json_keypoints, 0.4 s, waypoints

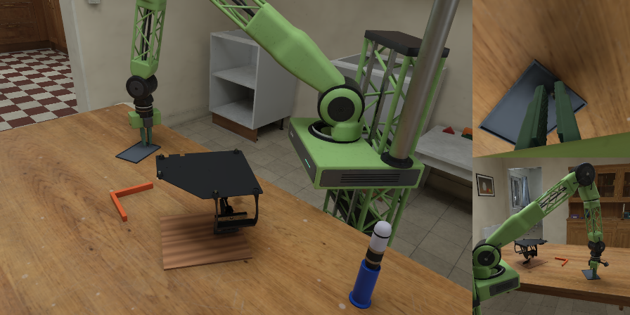R 713 -218 5, 0 0 -100, -90 -43 0, 12. Base. Camera 520 1033 643, -11 -87 -48, -99 10 5
{"arm": {"points": [712.7, -217.3, 124.8, 727.1, -210.8, 4.8, 698.0, -224.6, 4.9]}, "base": [0.0, 0.0, 0.000]}

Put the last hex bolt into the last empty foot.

{"arm": {"points": [724.5, -207.0, 123.8, 735.2, -194.6, 3.8, 713.9, -218.7, 3.8]}}
